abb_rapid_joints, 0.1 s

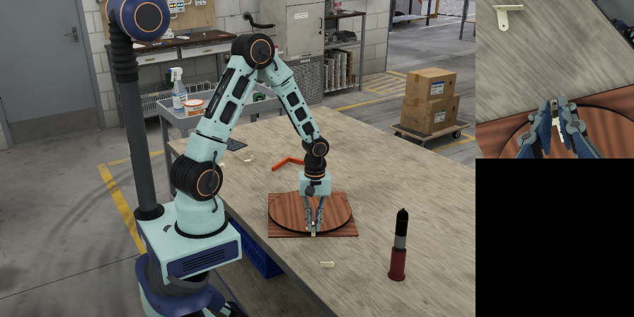R joints -15 31 -14 125 17 27 106, 415 15 816, -1 0 -100, -87 50 1, 11. Torso joints 330. Base. Camera -315 -1018 1635, 38 83 -41, 90 -44 -6
MoveAbsJ [-14.7,31.0,-14.5,125.0,17.1,26.5,106.4], vmax, fine, tool0;
g_MoveTo 10.8;
Set_torso [330.3];
Set_base [0.0,0.0,0.0];

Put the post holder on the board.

MoveAbsJ [-14.3,31.5,-14.0,125.0,17.5,25.9,106.0], vmax, fine, tool0;
g_MoveTo 0.0;
